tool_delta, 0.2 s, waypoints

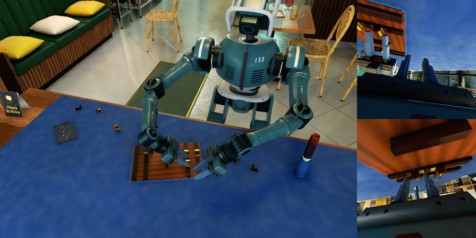R 4 867 755, 71 70 3, -4 0 100, 34. L 47 808 637, -72 69 -3, 4 0 -100, 30. Base. Camera 1663, -2 64 76, 100 3 0

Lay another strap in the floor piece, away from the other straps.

R490503485499501501500 L500500500500500500500
